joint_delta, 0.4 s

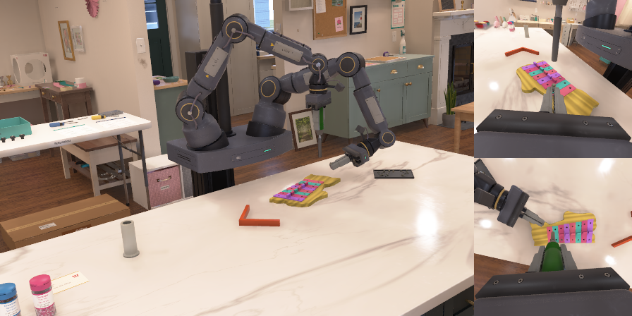R joints -54 51 -12 81 -5 64 28, 400 136 1004, -1 0 -100, 35 -94 0, 29. L joints 21 63 -12 82 38 86 23, 417 189 842, -31 -89 -34, -94 33 -1, 3. Torso joints 539. Base. Camera 1759 -1111 1434, -80 52 -28, 56 83 -7

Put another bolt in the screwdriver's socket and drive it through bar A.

R505505501501501489497471 L556568557528596555465498 T501 B500500500
